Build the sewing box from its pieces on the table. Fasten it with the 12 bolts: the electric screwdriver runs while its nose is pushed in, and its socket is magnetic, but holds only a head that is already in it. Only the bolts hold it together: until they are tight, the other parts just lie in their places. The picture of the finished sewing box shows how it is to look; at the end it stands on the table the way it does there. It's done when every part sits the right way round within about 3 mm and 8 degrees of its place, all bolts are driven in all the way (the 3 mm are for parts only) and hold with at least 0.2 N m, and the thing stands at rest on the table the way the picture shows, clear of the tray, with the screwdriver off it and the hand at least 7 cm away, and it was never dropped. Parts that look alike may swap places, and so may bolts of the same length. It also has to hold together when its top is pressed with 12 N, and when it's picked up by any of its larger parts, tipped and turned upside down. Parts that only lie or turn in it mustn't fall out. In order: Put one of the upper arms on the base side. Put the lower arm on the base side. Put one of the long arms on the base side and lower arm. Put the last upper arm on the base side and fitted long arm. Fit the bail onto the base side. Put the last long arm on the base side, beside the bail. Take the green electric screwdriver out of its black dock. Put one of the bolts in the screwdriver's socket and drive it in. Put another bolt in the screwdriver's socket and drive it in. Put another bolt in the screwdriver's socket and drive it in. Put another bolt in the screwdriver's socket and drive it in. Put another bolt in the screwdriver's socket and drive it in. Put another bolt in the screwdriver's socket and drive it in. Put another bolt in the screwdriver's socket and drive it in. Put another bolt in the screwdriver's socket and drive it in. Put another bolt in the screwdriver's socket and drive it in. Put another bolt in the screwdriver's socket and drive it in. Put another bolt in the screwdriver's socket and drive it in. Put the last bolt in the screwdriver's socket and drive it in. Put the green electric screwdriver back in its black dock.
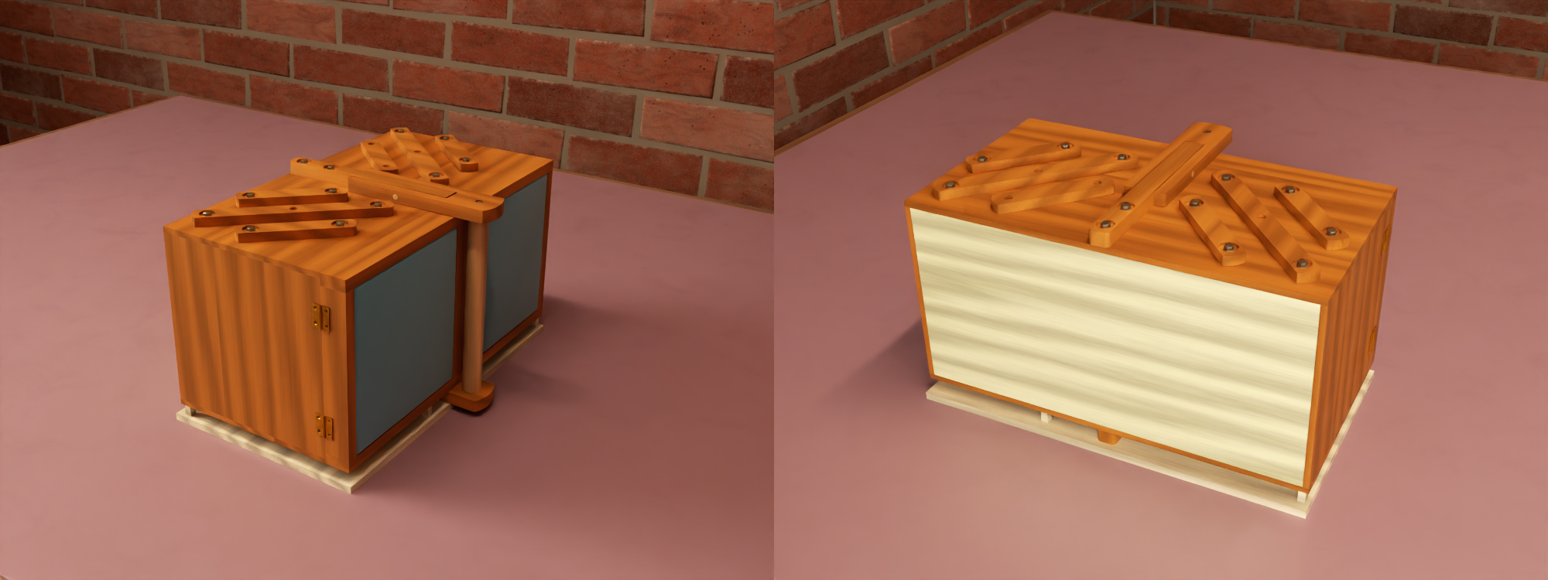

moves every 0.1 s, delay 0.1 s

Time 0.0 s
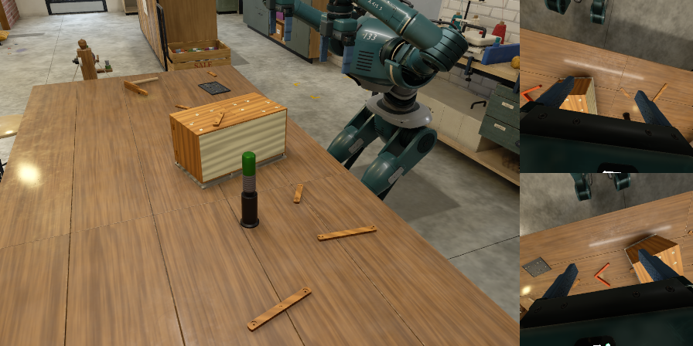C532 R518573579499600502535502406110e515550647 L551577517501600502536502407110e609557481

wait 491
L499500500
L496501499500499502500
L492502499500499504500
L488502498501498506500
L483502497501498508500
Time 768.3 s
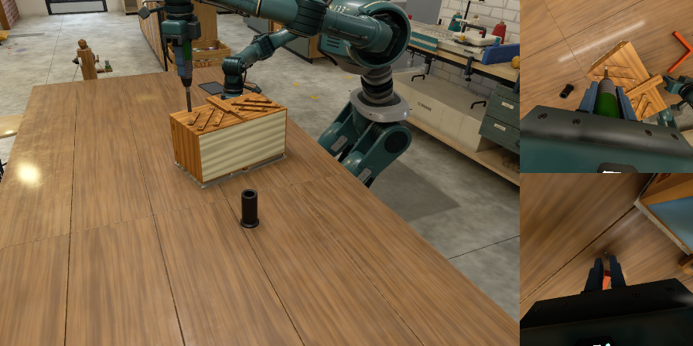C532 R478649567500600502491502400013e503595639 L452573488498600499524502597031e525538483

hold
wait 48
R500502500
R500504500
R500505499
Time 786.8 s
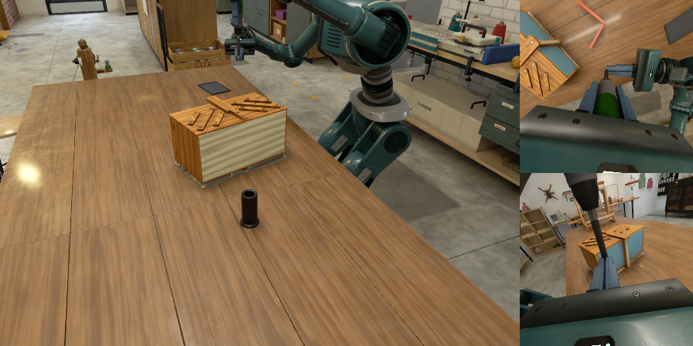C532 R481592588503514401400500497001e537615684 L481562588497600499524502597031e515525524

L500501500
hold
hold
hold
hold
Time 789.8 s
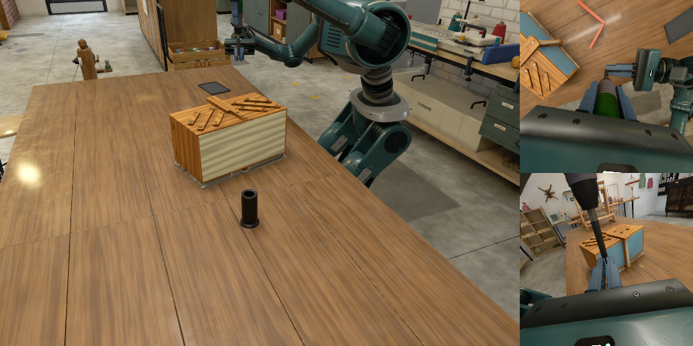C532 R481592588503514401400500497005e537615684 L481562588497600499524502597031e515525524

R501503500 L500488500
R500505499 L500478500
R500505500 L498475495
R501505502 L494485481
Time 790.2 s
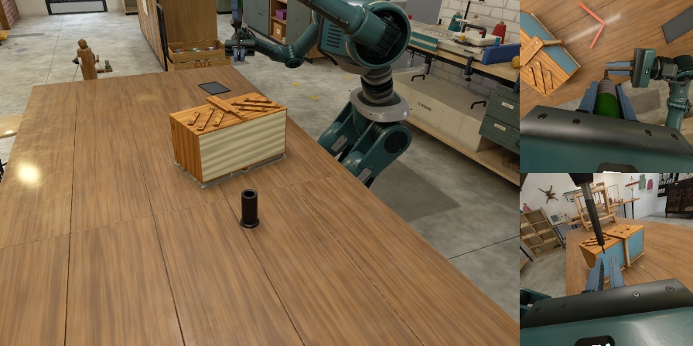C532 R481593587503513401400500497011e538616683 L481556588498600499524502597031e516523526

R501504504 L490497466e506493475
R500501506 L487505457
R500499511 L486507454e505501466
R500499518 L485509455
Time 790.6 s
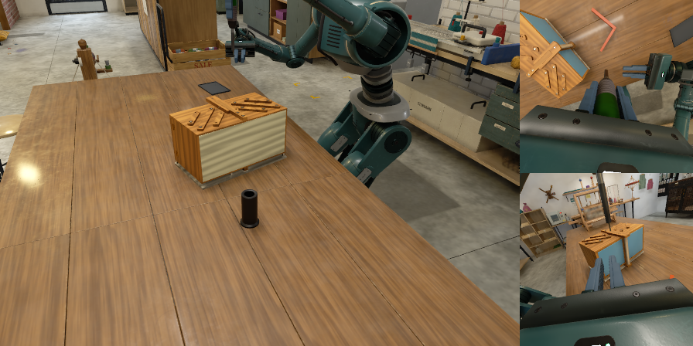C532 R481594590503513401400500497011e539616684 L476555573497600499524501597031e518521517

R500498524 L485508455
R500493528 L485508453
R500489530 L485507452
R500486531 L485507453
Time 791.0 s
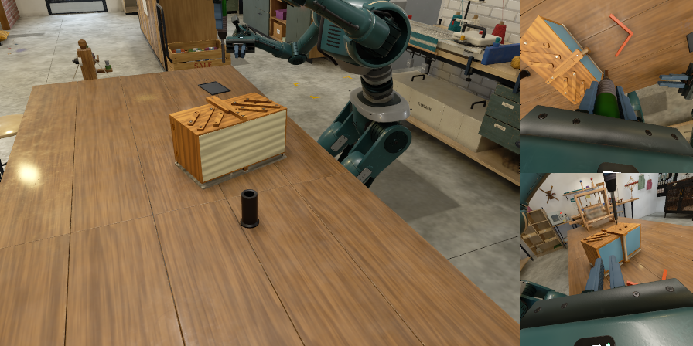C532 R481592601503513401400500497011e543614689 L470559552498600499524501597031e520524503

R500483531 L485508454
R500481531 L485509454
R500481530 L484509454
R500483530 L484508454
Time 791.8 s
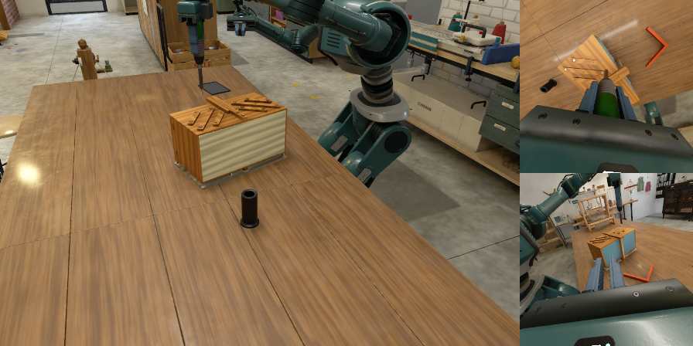C532 R480577627503513401400500497011e546604700 L457567512498600499524501597031e524532487

R501491516 L493514477
R501494510 L497513489
R500497506 L499510497
hold
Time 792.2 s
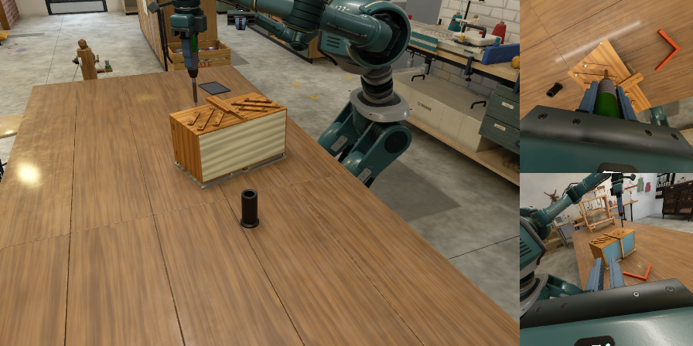C532 R480574633503513401400500497011e547602702 L454573504498600499524502597031e525536484

hold
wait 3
R501499500
hold
R500500500
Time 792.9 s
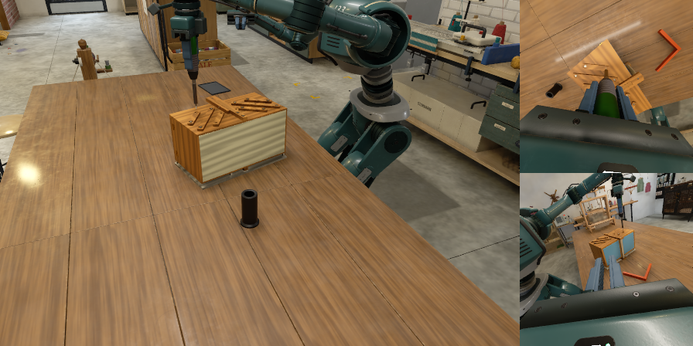C532 R481573633503513401400500497011e547601702 L454574504498600499524502597031e525536484

hold
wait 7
L500501500
L500503500
L501504499
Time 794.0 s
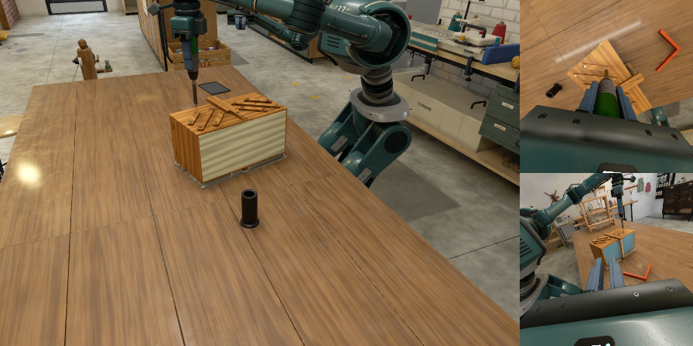C532 R480573633503513401400500497011e547601702 L454574504498600499524502597031e525537484

L501504499
L501504499
L500505500
L500505500e501499499
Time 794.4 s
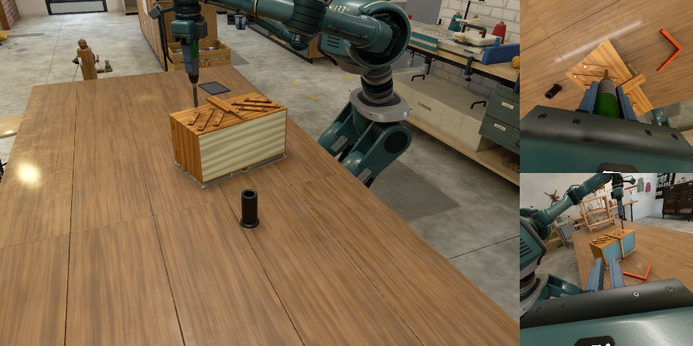C532 R480573633503513401400500497011e547601702 L454576504498600499524502597031e525538483

L500504499
L500503499
L500505500
L500505500
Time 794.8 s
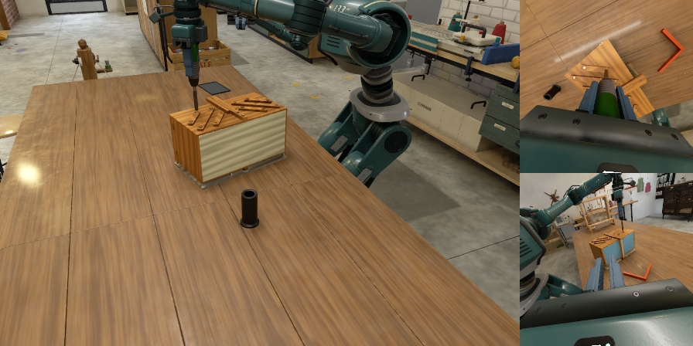C532 R480573633503513401400500497011e547601702 L454579504498600499524501597031e525538483

L500505500
L500499500
hold
hold
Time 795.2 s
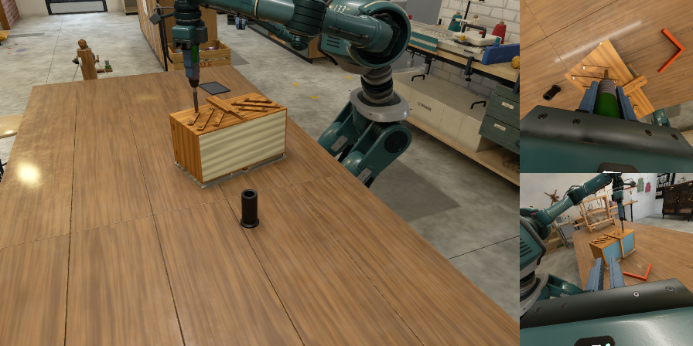C532 R480573633503513401400500497011e547601702 L454579504498600499524501597031e525538482

L500499500
hold
hold
hold
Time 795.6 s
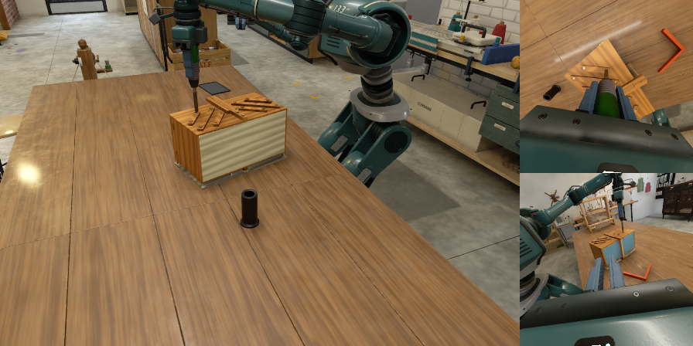C532 R480573633503513401400500497011e547601702 L454579504498600499524502597031e525538483

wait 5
L500500500
L500502500
L500505500
L499507499
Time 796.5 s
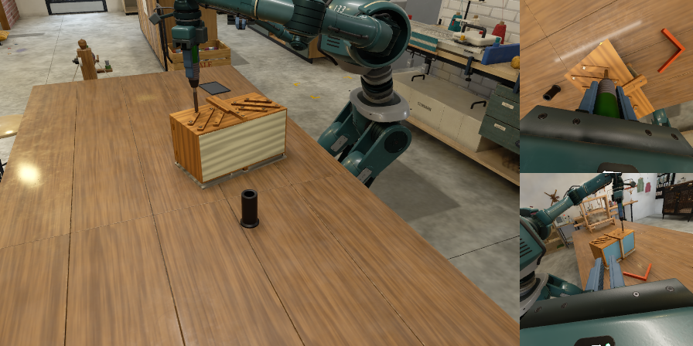C532 R481573633503513401400500497011e547601702 L454580504498600499524502597031e525538482

L499507499
hold
L500506500
hold
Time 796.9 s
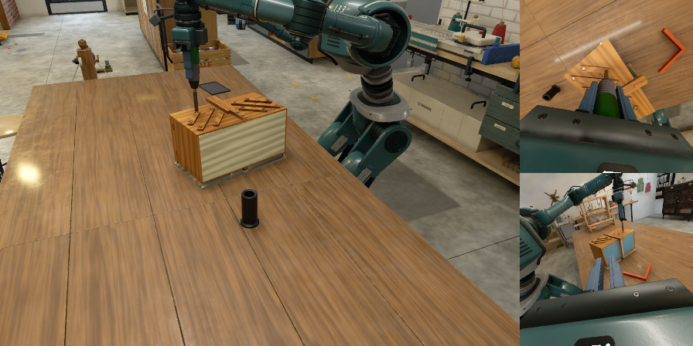C532 R481573633503513401400500497011e547601702 L454580504498600499524502597031e525539482

L499506499
hold
hold
Le499508498
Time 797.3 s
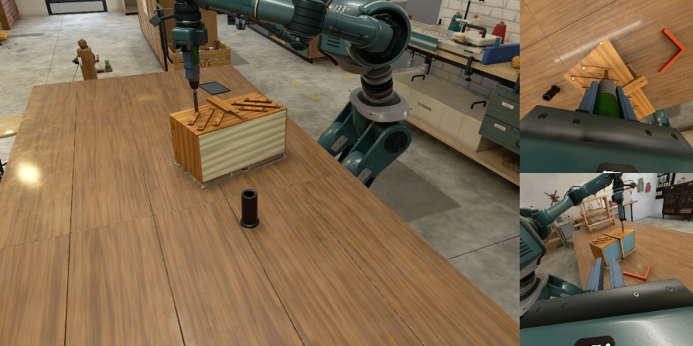C532 R481573633503513401400500497011e547601702 L454580504498600499524501597031e525539482

L499507500
hold
L499507499
hold
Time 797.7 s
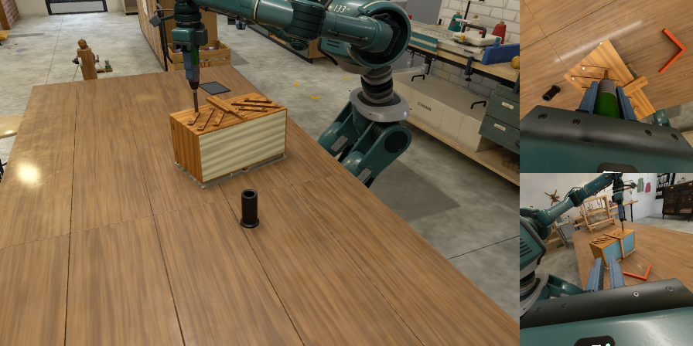C532 R481573633503513401400500497011e547601702 L454581504498600499524502597031e525540482

L499508499
hold
hold
hold
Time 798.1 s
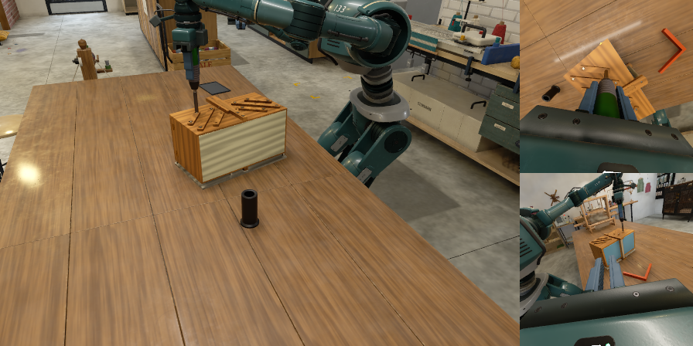C532 R481573634503513401400500497011e547601702 L454581504498600499524502597031e525541482

hold
L499508500
hold
L499508499
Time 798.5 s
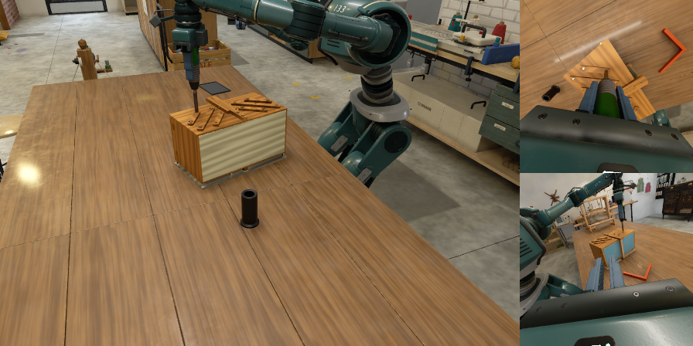C532 R481573634503513401400500497011e547601702 L454581504498600499524502597031e525541482

hold
hold
hold
hold
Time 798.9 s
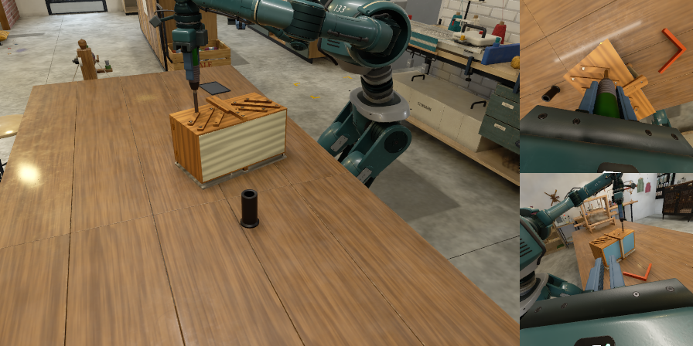C532 R481573634503513401400500497011e547601702 L454581504498600499524502597031e525541482

L499508500
hold
hold
L499508499
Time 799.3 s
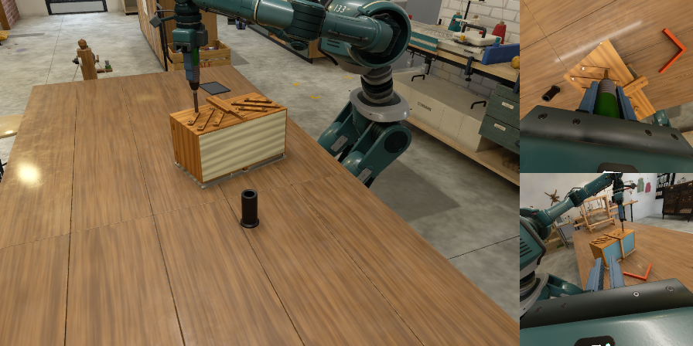C532 R481573634503513401400500497011e547601702 L454581504498600499524502597031e525541482

hold
hold
hold
L499509499
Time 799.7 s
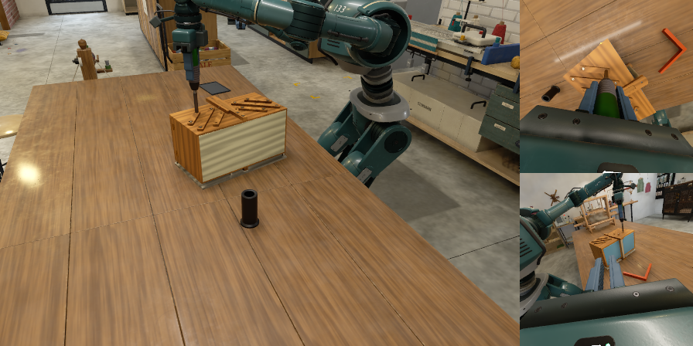C532 R481573634503513401400500497011e547601702 L454581504498600499524502597031e525541482

hold
hold
hold
hold
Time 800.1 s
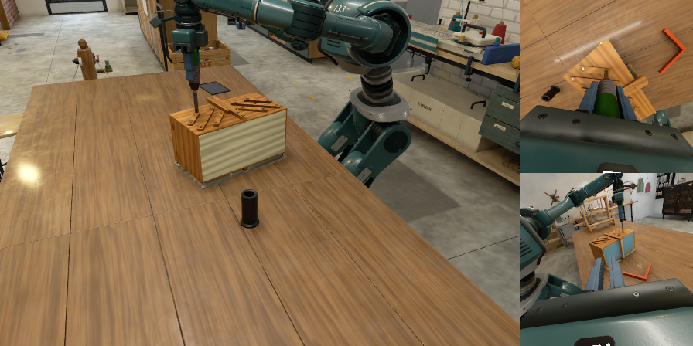C532 R481573634503513401400500497011e547601702 L454581504497600499524502597031e525541482

hold
hold
hold
hold
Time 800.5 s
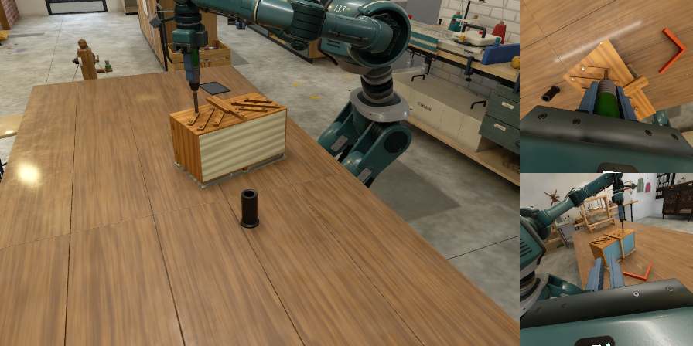C532 R481573634503513401400500497011e547601702 L454581504498600499524502597031e525541482

hold
L499509499
hold
hold
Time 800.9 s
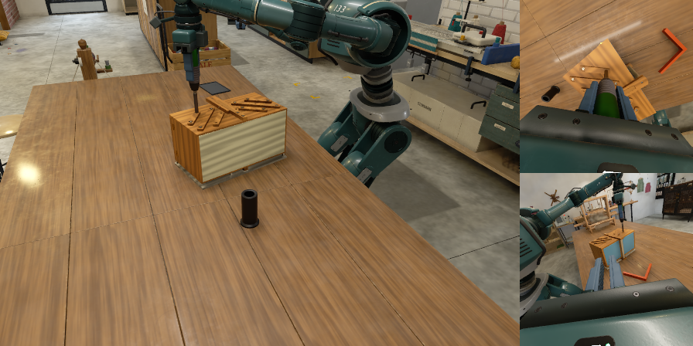C532 R481573634503513401400500497011e547601702 L454582504497600499524502597031e525541482

hold
hold
hold
hold
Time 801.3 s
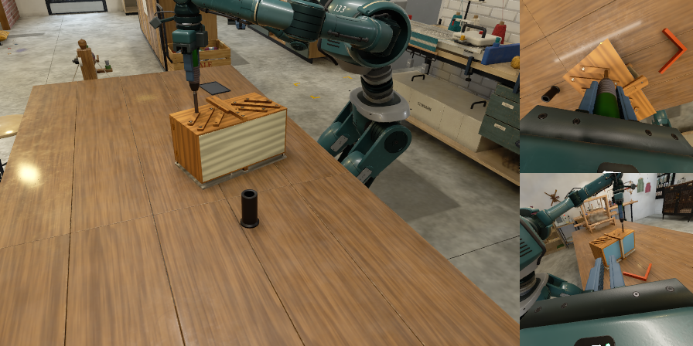C532 R481573634503513401400500497011e547601702 L454582504498600499524502597031e525541482

hold
hold
L499509499
hold
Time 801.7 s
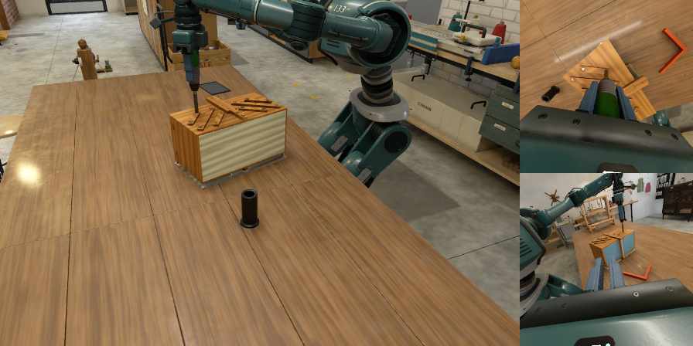C532 R481573634503513401400500497011e547601702 L454582504498600499524501597031e525541482

hold
hold
hold
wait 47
L499506500
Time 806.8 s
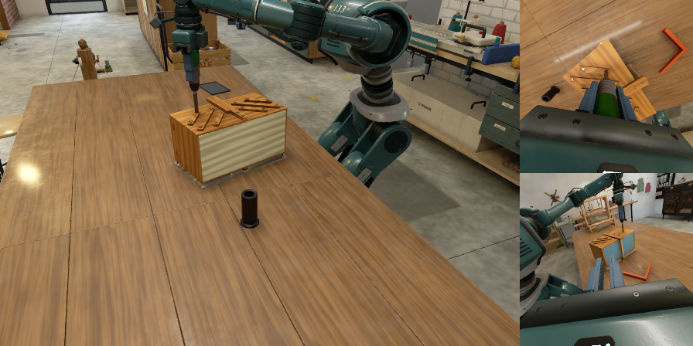C532 R481573634503513401400500497011e547601702 L454582504497600499524502597031e525541482

L500502500
L500495500
L500489500
L502481494
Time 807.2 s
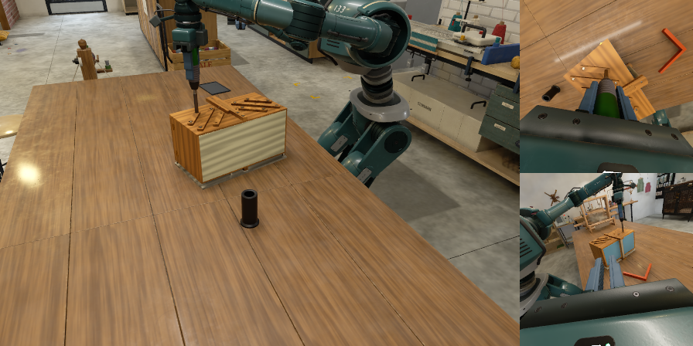C532 R480573633503513401400501497011e547601702 L454580504498600499524501597031e525540482

L508473486
L515477474
L521484464
L524489458
